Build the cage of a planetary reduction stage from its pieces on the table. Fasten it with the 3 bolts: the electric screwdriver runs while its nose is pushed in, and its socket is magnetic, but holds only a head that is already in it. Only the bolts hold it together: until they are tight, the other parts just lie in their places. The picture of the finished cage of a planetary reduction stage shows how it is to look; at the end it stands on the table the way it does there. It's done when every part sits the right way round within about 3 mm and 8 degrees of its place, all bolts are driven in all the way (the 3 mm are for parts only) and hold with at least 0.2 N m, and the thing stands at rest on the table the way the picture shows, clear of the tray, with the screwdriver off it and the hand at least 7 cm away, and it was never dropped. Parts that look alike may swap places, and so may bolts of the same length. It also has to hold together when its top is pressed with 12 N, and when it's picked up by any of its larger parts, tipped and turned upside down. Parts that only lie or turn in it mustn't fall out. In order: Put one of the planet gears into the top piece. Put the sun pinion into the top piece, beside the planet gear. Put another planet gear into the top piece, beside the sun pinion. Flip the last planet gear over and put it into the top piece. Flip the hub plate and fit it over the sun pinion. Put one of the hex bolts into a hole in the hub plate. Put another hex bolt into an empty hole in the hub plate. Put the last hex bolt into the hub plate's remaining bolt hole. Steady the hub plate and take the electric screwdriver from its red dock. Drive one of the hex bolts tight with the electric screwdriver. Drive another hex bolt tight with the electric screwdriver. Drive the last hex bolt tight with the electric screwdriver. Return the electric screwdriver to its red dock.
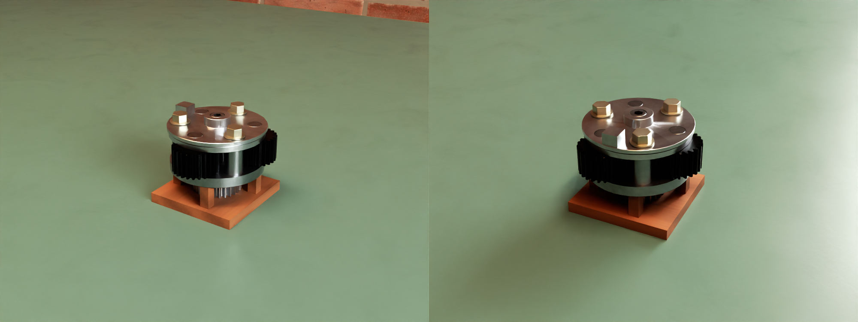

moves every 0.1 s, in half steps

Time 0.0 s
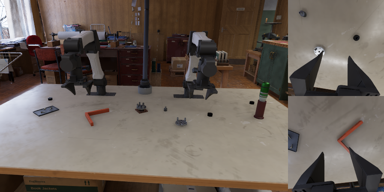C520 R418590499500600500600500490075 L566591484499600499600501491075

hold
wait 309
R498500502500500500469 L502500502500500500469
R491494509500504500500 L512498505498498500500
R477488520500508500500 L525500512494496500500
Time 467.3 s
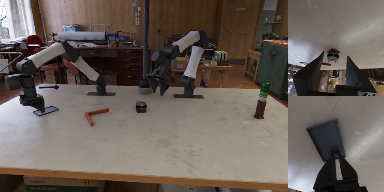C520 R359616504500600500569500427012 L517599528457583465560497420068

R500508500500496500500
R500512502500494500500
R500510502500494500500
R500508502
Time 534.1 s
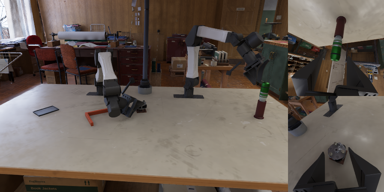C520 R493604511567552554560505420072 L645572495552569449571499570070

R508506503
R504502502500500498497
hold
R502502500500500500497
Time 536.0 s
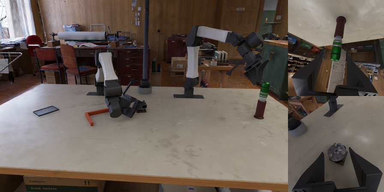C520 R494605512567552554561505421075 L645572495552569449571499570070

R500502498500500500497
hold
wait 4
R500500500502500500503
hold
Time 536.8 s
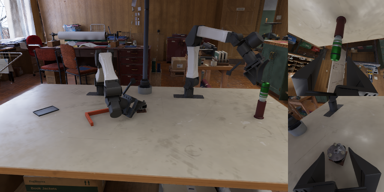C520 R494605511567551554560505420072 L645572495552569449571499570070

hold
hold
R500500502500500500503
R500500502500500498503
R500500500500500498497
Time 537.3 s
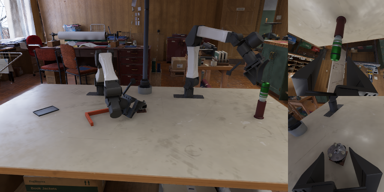C520 R494605512567551554560505420075 L645572495552569449571499570070

hold
hold
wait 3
R502500500500500500503
hold
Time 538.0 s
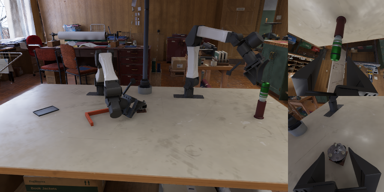C520 R494605512567551554561505421075 L645572495552569449571499570070

R504504502500500500495
R508506503
R508508505
R508508503
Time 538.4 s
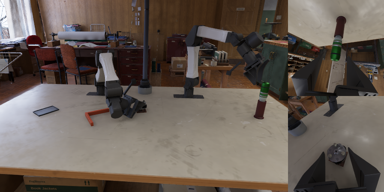C520 R495606512566551554561505421070 L645572495552569449571499570070

R506506502
hold
R504504502500500498474
hold
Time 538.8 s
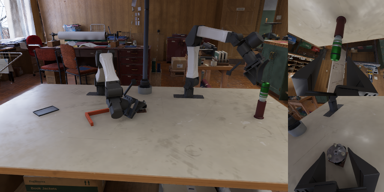C520 R495606512567551554561505421058 L645572495552569449571499570070

hold
R502504500
hold
hold
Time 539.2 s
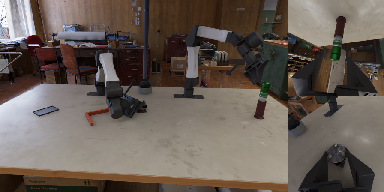C520 R495606512567551554561505421056 L645572495552569449571499570070

hold
hold
hold
R502506500
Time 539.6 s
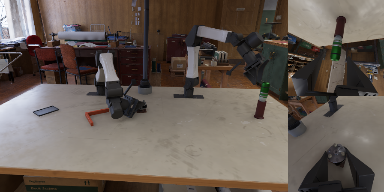C520 R495606512567551554561505421056 L645572495552569449571499570070

R502508500
hold
R502508500
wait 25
R502508500500500502514
R502506500
R504506498
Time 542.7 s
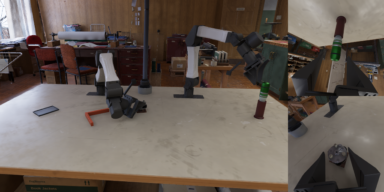C520 R495606513567550555561507421070 L645572495552569449571499570070

R504506498
hold
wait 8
R496504494496500500500
R491502491494500500500
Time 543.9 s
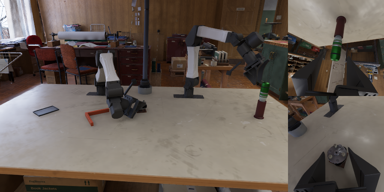C520 R495606512567551554560505421070 L645572495552569449571499570070

R489500491492500501500
R489498491492500501500
hold
hold
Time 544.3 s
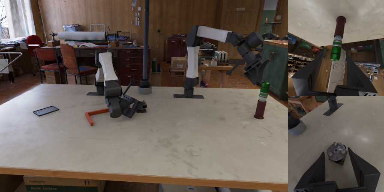C520 R494606511567552553560504420070 L645572495552569449571499570070

R498500498
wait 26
R500500500
R502502500
R502504502
R504504504
R506506504
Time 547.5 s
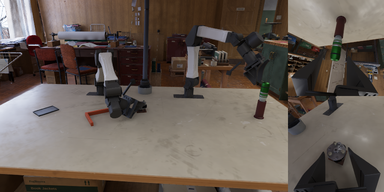C520 R494606512567553553560503420070 L645572495552569449571499570070

R510506503
R510504503
R510504503
hold
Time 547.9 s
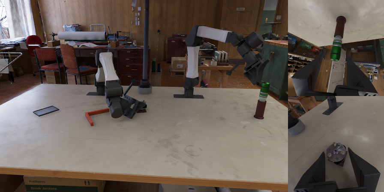C520 R495607512566553553560504420070 L645572495552569449571499570070

R506502502498500498474
hold
hold
hold
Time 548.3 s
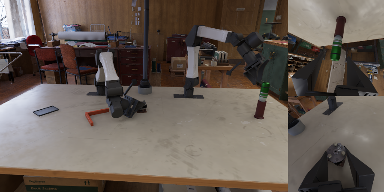C520 R495607512566553553560504420056 L645572495552569449571499570070

hold
hold
hold
R504504500
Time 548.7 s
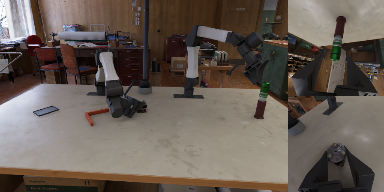C520 R495607512566553553560504420056 L645572495552569449571499570070

R504506500
R504508500
hold
hold
hold
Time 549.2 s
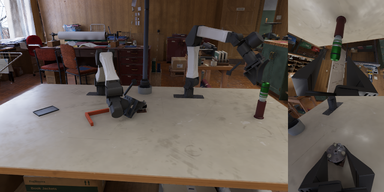C520 R495607512566553553560504420056 L645572495552569449571499570070

hold
hold
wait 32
L506502498
L511508491
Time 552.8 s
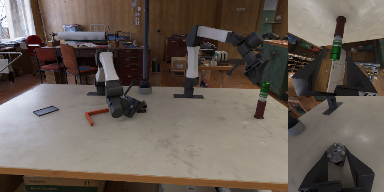C520 R495607512566553553560504420056 L645572495552569449571499570070

L517516485
L524524478
L530530474
L528532474
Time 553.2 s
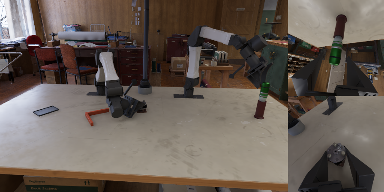C520 R495607512566553553560504420056 L649576492552569449571499570070

L524530476500498498500
L520528476
L519526481500498498500
L513520485500500498500
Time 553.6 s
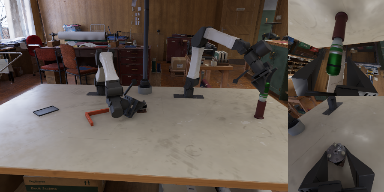C520 R495607512566553553560504420056 L652582488553568449571498571070

L509514491
hold
L502504498
L502502498502500498460
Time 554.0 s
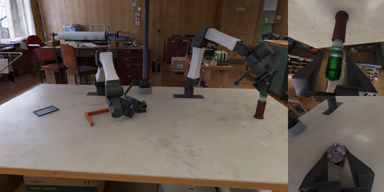C520 R495607512566553553560504420056 L653583487553568449571498571070

L502502498502500498460
L502500498500500498460
L502498500500500498460
L502500500500500498490
L502500500500500498490
L502498500500500498490
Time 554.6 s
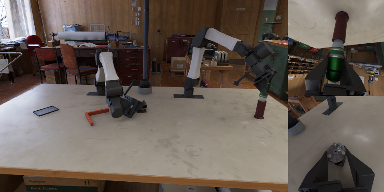C520 R495607512566553553560504420056 L653584487553568449571498571036

L504492500
L502480500
L502454500
L502430500
L502412498
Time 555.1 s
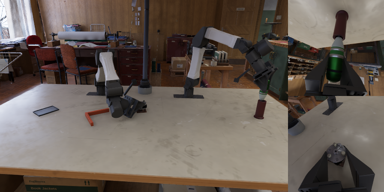C520 R495607512566553553560504420056 L653578487552569450571498571036

L504404498
L504402498
L504406496
L504420498
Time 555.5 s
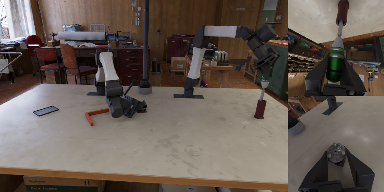C520 R495607512566553553560504420056 L652562487552569450571498571036

L504440498
L504460496498500496500
hold
hold
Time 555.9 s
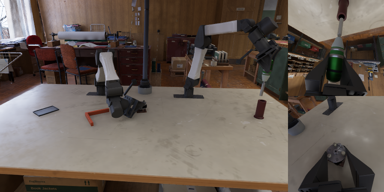C520 R495607512566553553560504420056 L652555488552570451571497571036

hold
hold
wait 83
L502486494
L490480497496502494500
